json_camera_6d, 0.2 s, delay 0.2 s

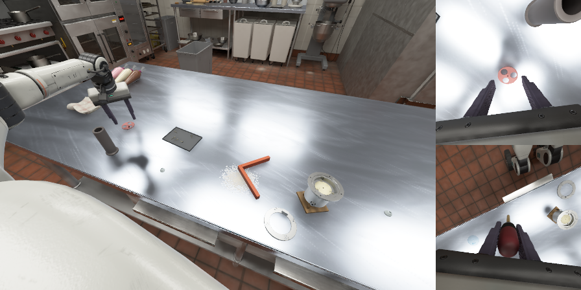R 452 138 191, 0 71 71, -57 -58 58, 36. L -419 -119 746, -10 53 84, -89 34 -32, 65. Base. Head 30 45. Camera 497, 0 -71 -71
{"right": {"position": [0.452, 0.138, 0.191], "rotation": [-0.818, 0.406, -0.407, -0.575, -0.579, 0.579], "gripper": 0.036}, "left": {"position": [-0.419, -0.119, 0.746], "rotation": [0.452, 0.779, -0.434, -0.886, 0.337, -0.317], "gripper": 0.065}, "base": [0.000, 0.000, 0.000], "head": [0.523, 0.786]}

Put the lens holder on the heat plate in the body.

{"right": {"position": [0.451, 0.138, 0.190], "rotation": [-0.818, 0.405, -0.408, -0.575, -0.578, 0.579], "gripper": 0.026}, "left": {"position": [-0.427, -0.109, 0.762], "rotation": [0.442, 0.792, -0.422, -0.889, 0.324, -0.325], "gripper": 0.065}, "base": [0.000, 0.000, 0.000], "head": [0.522, 0.786]}
